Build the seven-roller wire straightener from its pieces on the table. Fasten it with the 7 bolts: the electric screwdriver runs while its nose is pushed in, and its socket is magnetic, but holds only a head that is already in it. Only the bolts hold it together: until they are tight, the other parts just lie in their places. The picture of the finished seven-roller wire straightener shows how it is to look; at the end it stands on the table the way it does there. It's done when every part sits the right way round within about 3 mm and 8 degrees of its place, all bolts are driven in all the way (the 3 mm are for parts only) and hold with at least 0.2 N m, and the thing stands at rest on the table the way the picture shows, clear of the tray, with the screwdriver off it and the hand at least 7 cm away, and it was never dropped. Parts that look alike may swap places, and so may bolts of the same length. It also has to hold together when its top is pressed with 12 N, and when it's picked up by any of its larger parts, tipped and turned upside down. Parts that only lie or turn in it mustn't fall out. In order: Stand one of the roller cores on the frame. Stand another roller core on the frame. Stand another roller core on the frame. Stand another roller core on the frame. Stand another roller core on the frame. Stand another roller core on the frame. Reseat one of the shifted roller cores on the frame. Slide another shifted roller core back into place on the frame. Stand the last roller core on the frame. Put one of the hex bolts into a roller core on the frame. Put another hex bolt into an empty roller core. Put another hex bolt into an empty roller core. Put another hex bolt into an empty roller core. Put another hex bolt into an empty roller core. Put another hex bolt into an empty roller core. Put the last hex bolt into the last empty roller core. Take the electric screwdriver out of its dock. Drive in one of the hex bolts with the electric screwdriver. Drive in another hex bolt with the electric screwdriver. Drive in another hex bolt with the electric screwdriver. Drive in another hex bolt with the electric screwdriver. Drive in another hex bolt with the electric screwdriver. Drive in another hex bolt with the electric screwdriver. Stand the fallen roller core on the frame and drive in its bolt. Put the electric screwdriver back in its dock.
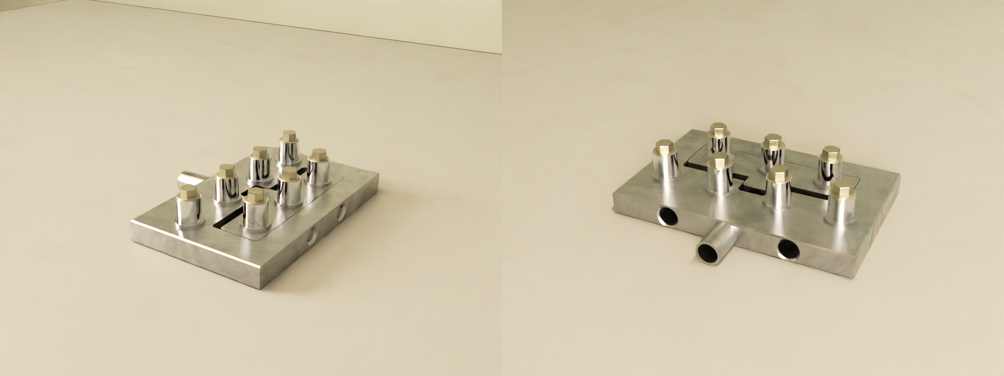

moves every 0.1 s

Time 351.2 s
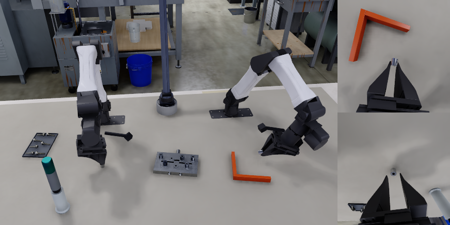C535 R433706464482598499537506407030 L584704469459591507502493600015

L490510496
L495509494
L498507494
L499504495497500502500
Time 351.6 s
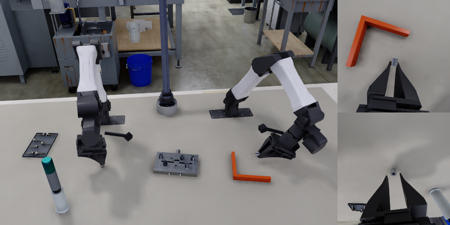C535 R433706464482598499537506407030 L582706468451587503502497600015

hold
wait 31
L499501498
L499502498
L499503498
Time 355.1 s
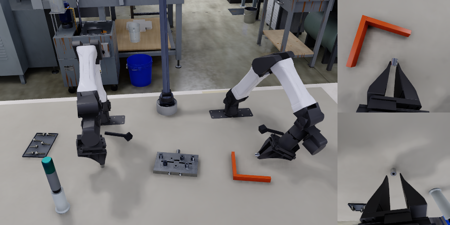C535 R433706464482598499537506407030 L582707468451587503501498600015

L498505497
L498507497
L498509496
L498509496
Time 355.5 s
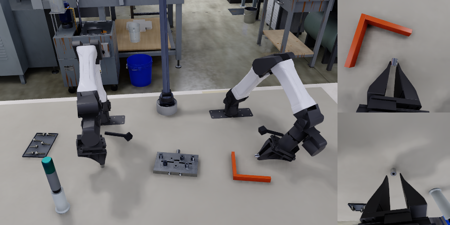C535 R433706464482598499537506407030 L582709468451587503502498600015

L498508496
L498506496
hold
hold
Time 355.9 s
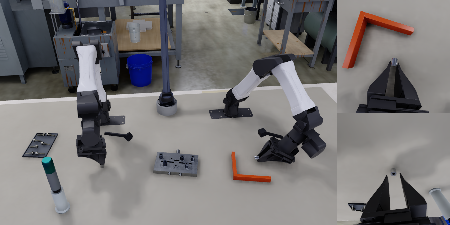C535 R433706464482598499537506407030 L581710467451587503502498600015

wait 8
L498501498
L498502498
hold
L499503498
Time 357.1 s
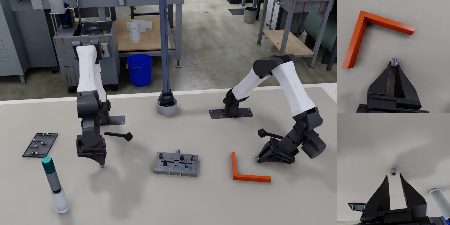C535 R433706464482598499537506407030 L581711467451587502502498600015

hold
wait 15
L499502498499500501514
L499502498499500501504
hold
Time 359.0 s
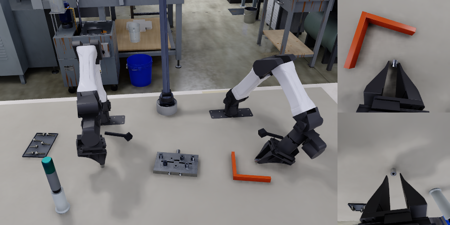C535 R432706464482598499537506407030 L581711467450587502502499600019

hold
hold
hold
L499502500500500500512
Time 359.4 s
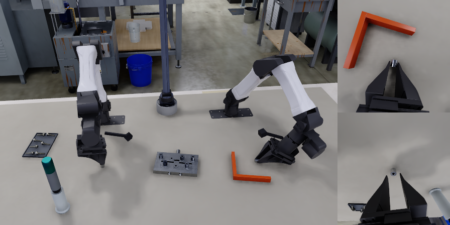C535 R432706464482598499537506407030 L581711467450587502502499600019

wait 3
L499502503
L499500503
L499496503
L499490503
L499485503
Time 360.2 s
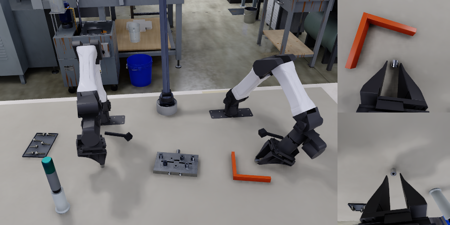C535 R432706464482598499537506407030 L581710466450586501502500600031

L500480503502501498500
L500480504504501496500
L499484505508502492500
L499488506511503487500
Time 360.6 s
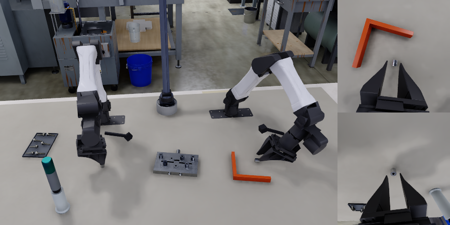C535 R432706464482598499537506407030 L581706466451587501503501600031

L499493506514503482500
L501496507515503478500
L503498508515502475500
L505499508514502473500
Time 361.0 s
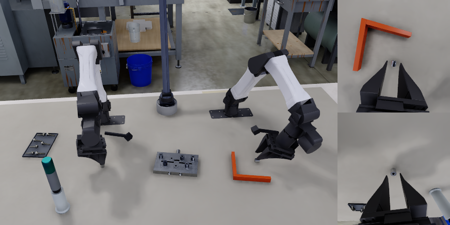C535 R432706464482598499537506407030 L580703466468594512507490599031

L506499508512501471500
L507498507510501470500
L507498506508501470500
L508497505505500469500
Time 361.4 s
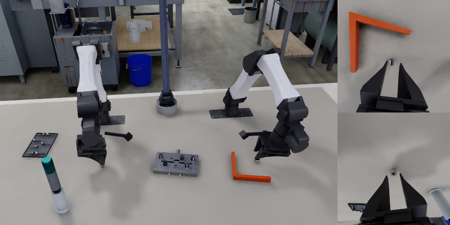C535 R432706464482598499537506407030 L579703467492597521507479598031

L509497504503500469500
L509497503501500469500
L510497502499500469500
L510497501497500469500
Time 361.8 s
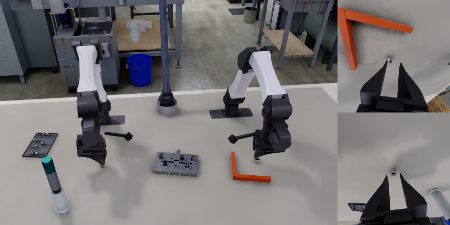C535 R432706464482598499537506407030 L578702468519596523505476597031

L510496499494501469500
L510496497491501469500
L510495495489501470500
L510495493487501471500
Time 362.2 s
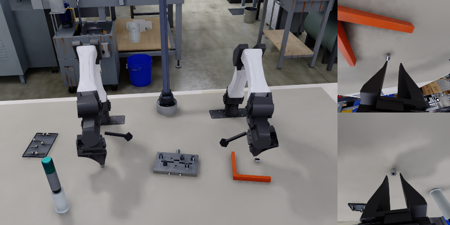C535 R432706464482598499537506407030 L578701469544588518502479598031

L509494492485502471500
L508495491483502473500
L508495491482502474500
L508499490483502477500
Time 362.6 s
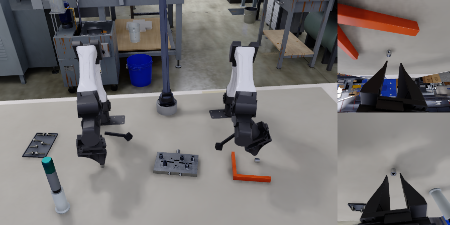C535 R432706464482598499537506407030 L579701469564577507503489599031

L507503489484501482500
L507507489487501487500
L505508490490500491500
L504507490
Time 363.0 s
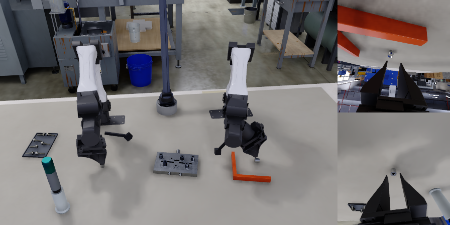C535 R432706464482598499537506407030 L580703469573568499504497600031

L503505492
hold
hold
hold
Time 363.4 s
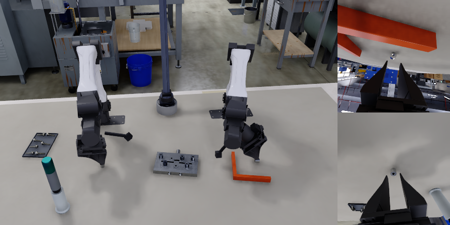C535 R432706464482598499537506407030 L580705467575566496504501600031

hold
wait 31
L502502498
L502504497
L503507496
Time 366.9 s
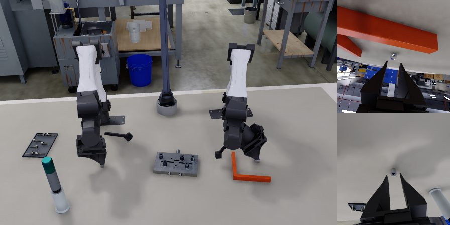C535 R432706464482598499537506407030 L580705467575566496504502600031

L503509496
L502511496
L501512497
L500511497
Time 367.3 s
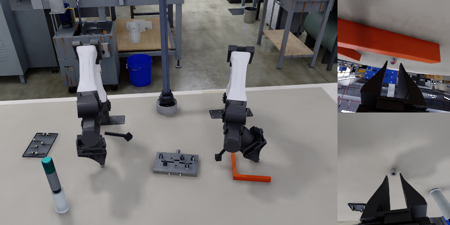C535 R432706464482598499537506407030 L581708467575566496504502600031

L500509497
hold
hold
hold
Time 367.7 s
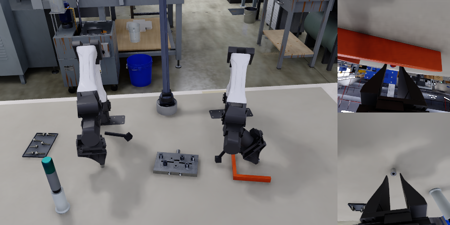C535 R432706464482598499537506407030 L580710466575566496504502600031

hold
hold
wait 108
L502500499499500499495
hold
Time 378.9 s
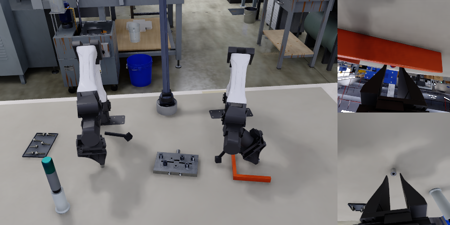C535 R432706464482598499537506407030 L580710466575566496504502600027

L501500499499500499495
hold
L501500499499500499495
hold
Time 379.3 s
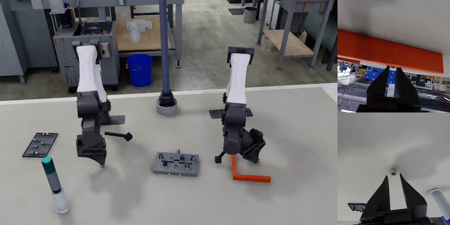C535 R432706464482598499537506407030 L580710466575565495504503600017

L501500500500500499495
hold
L501500500
hold
L501500500500500500495
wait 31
L501499500
L501497500
L501492500
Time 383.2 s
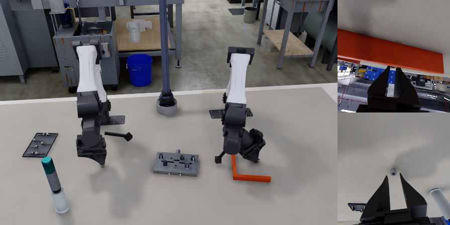C535 R432706464482598499537506407030 L581710466576565495504503600015

L500486500
L498480499500500501500
L496478500500500502500
L488481498501500507500
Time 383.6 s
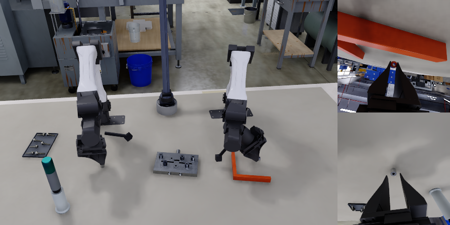C535 R432706464482598499537506407030 L580706464575566494504505600015

L478485497500499513500
L468490494500499519500
L459494492500499525500
L453497492500499528500
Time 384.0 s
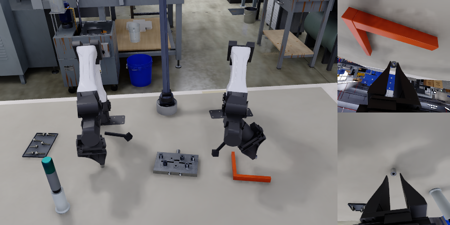C535 R432706464482598499537506407030 L574701462567574493503508600015

L448498492500499530500
L444498494500500531500
L442498495501500532500
L441497497501500532500
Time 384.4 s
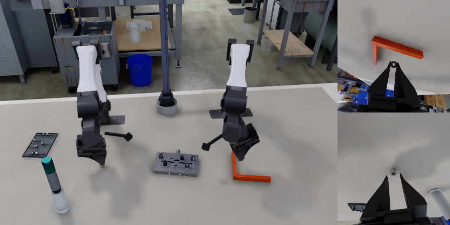C535 R432706464482598499537506407030 L560700458545589491501510600015

L440497498501500533500
L439496499501501533500
L437495499501501533500
L436493499501501533500
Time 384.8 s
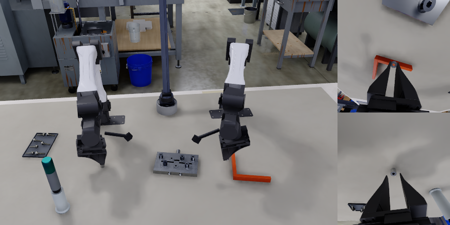C535 R432706464482598499537506407030 L547700458522597492499508600015

L436492499501501533500
L437491502501502533500
L437491503501502533500
L436490506502503533500
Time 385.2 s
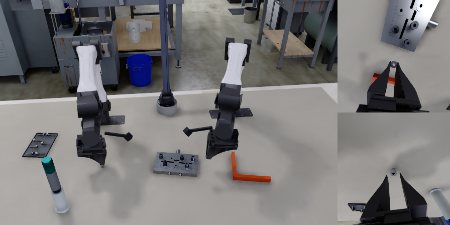C535 R432706464482598499537506407030 L529698460491599494500506600015

L436488507502504533500
L435487510502504533500
L436487512503505533500
L440490513503505531500
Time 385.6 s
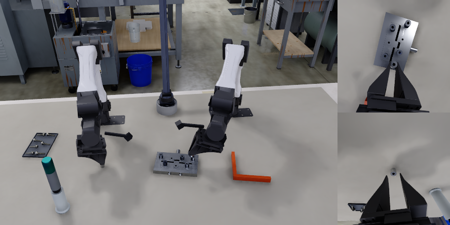C535 R432706464482598499537506407030 L513697464464593499504502600015

L446492512503504528500
L456500509502503523500
L469507505501502518500
L480511500
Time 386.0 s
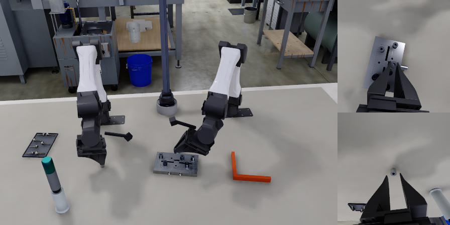C535 R432706464482598499537506407030 L500698469445584505508499600015

L488511497
L492508495
hold
L496502496
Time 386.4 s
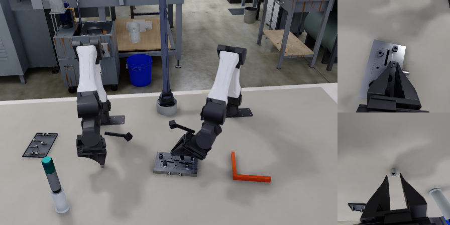C535 R432706464482598499537506407030 L497701469440580505509501600015

hold
hold
hold
hold
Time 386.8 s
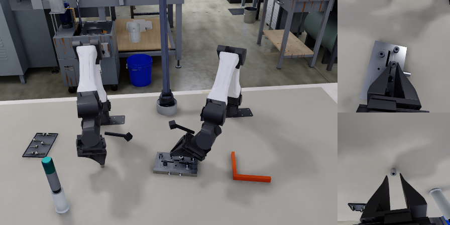C535 R432706464482598499537506407030 L497701468440580504509502600015

hold
hold
hold
hold
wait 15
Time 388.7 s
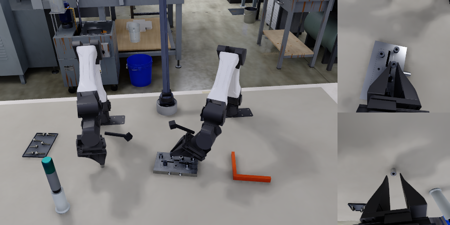C535 R432706464482598499537506407030 L497701468440580504509502600015

hold
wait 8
L500502501
L499504501
L499506501
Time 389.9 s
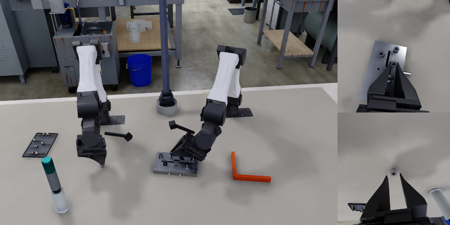C535 R432706464482598499537506407030 L497701468440580504509501600015

L499507500
L499508500
L499510500
L499510502
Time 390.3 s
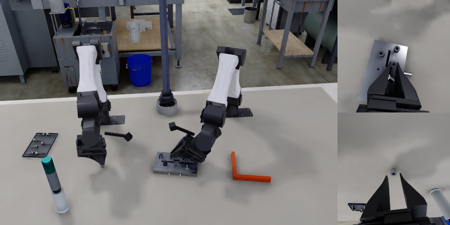C535 R432706464482598499537506407030 L497703468439579504509502600015

L499509502
L500507502
hold
hold
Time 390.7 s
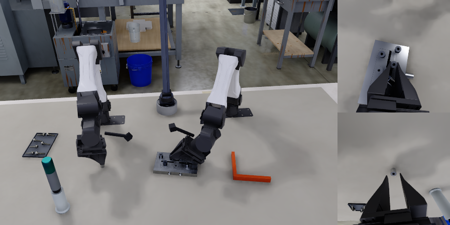C535 R432706464482598499537506407030 L496704467439579502508504600015

hold
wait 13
L502504505
L502503506
L502502507
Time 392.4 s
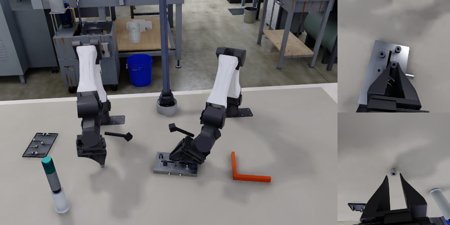C535 R432706464482598499537506407030 L496704467438579502508504600015

L503501508
hold
L503501508
L503502508
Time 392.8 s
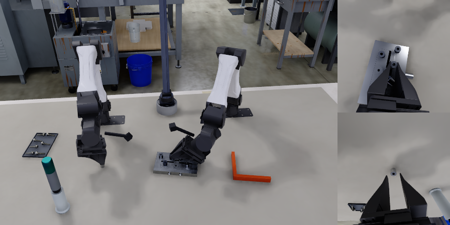C535 R432706464482598499537506407030 L496704468438579502508504600015

hold
hold
hold
hold
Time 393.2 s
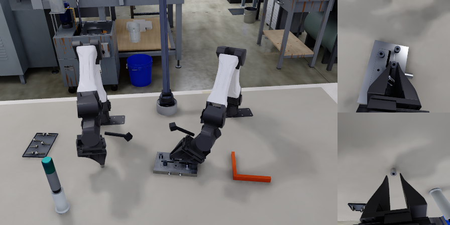C535 R432706464482598499537506407030 L496703468438579502508504600015

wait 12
L503504507
L503506507
L503508508
L503509508
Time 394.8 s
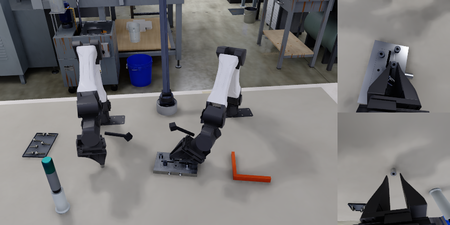C535 R432706464482598499537506407030 L496704468438578501508505600015

hold
hold
L504508509
hold
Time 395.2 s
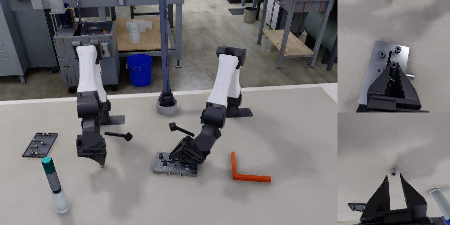C535 R432706464482598499537506407030 L496704468437578500508506599015

hold
hold
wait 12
L504507510
L504506511
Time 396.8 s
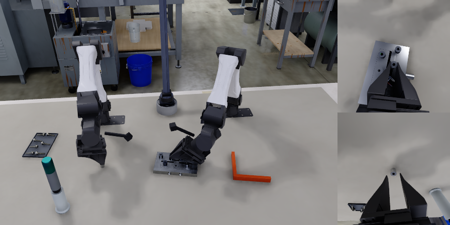C535 R432706464482598499537506407030 L496704468437578500508506599015

L505506512
L505505513
L506504513
L506504513
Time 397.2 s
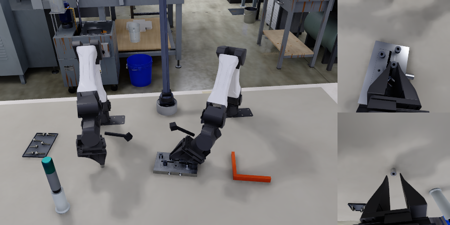C535 R432706464482598499537506407030 L496704468437578500508507599015

L505505513
hold
hold
hold
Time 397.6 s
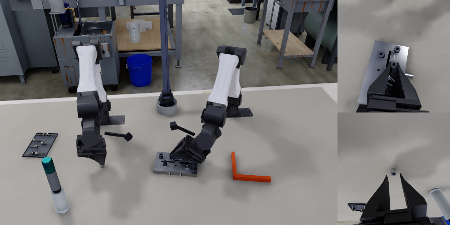C535 R432706464482598499537506407030 L496703468437578500508507599015

hold
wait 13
L505508512
L505510512
L505511512
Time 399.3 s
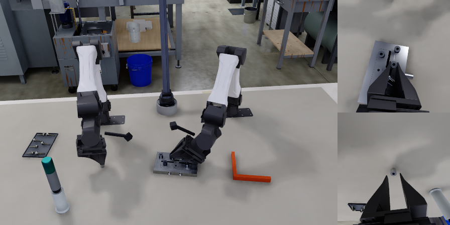C535 R432706464482598499537506407030 L496704468437578500508507599015

L505512512
L505512512
hold
hold
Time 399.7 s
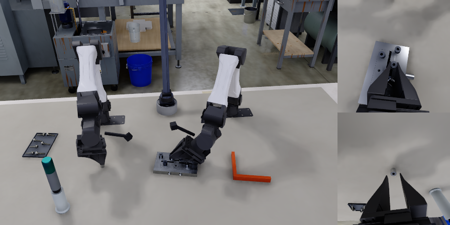C535 R432706464482598499537506407030 L496704468437577499508508599015

hold
hold
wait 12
L506510514
L507510515
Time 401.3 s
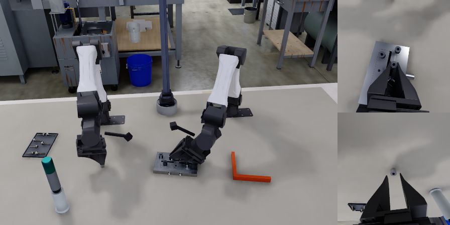C535 R432706464482598499537506407030 L496704468436577499508508599015

L507508516
L508507517
hold
L508507517
